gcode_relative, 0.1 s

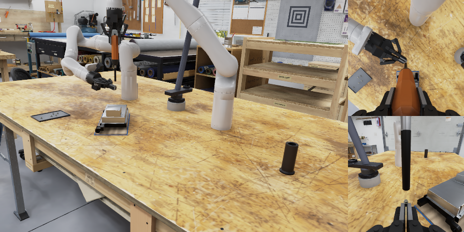R 256 -232 876, -26 94 -24, 97 26 0, 2. L 250 -208 1117, 0 -1 -100, -75 66 0, 32. Camera 1137 976 1203, -72 -62 -31, -67 74 5

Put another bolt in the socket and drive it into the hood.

T1 G91 G1 X0.0 Y0.0 Z0.0 A0.0 B0.0 C0.0 S0.0
T2 G91 G1 X-0.1 Y0.4 Z-0.6 A0.0 B0.0 C0.0 S0.4
